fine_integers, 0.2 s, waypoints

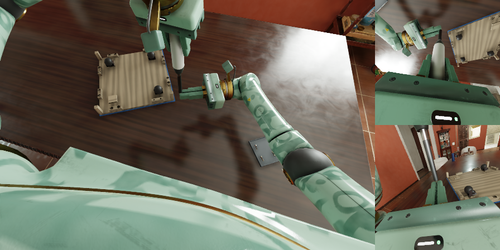R 435 123 896, -42 91 0, 91 42 0, 3. L 437 131 1068, 30 -3 -95, 9 100 0, 30. Base. Camera 138 18 1321, 42 13 -90, 29 -96 0
43542,12297,89572,-8889,-13859,-8832,260,43652,13135,106765,1205,28294,-219,2960,0,0,0

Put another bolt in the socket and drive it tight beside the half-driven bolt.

43543,12293,89639,-8877,-13844,-8845,546,43712,13145,106414,1211,28302,-212,0,0,-1,0
